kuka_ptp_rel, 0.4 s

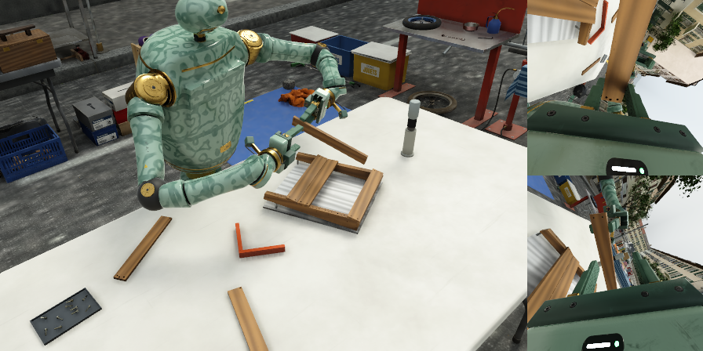R joints 51 39 -45 102 147 -56 43, 492 -34 233, -1 100 1, 18 0 98, 60. L joints 70 60 -72 116 155 -44 43, 442 79 220, -1 -98 -22, 30 -21 93, 37. Torso joints 250. Base. Camera 1123 -991 893, -52 64 -57, 80 59 -6

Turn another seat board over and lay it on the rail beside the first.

R: PTP_REL {A1 -0.07, A2 -0.05, A3 -0.03, A4 -0.06, A5 -0.03, A6 -0.01, A7 -0.07}
L: PTP_REL {A1 -11.72, A2 -12.46, A3 12.19, A4 -2.40, A5 -7.07, A6 2.43, A7 -3.97}
L: GRIP(27.5)
